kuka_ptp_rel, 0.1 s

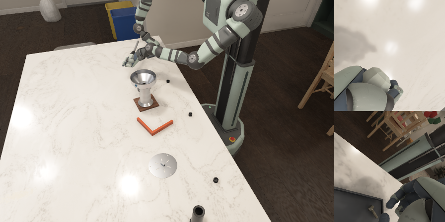R joints 98 14 -22 83 -39 -51 -156, 350 -330 782, -1 6 -100, -89 45 3, 4, tips 14 28 90, 15 51 91, 5 37 62, -8 34 56. L joints 42 -5 112 63 -6 43 57, 612 -149 871, 94 -33 6, 0 19 98, 0, tips 31 -52 87, 17 -30 65, 5 -27 61, -7 -24 58. Torso joints 770. Base. Camera 732 1052 1613, -23 -68 -70, -95 32 -1

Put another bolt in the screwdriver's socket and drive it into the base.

R: PTP_REL {A1 -0.32, A2 0.35, A3 0.19, A4 -0.44, A5 0.00, A6 -0.12, A7 0.15}
R: GRIP(3.4)
